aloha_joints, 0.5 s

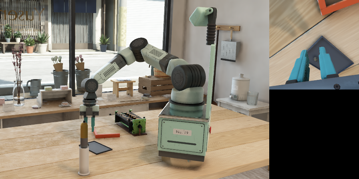R joints 44 72 56 99 -66 53 -70, 486 -62 73, -5 11 -99, -94 -34 1, 24. Camera -154 1513 623, 25 -95 -20, -97 -26 3
[0.762, 1.259, 0.976, 1.726, -1.156, 0.918, -1.221, 0.26]

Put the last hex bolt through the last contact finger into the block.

[0.668, 1.309, 0.932, 1.730, -1.217, 0.870, -1.174, 0.26]
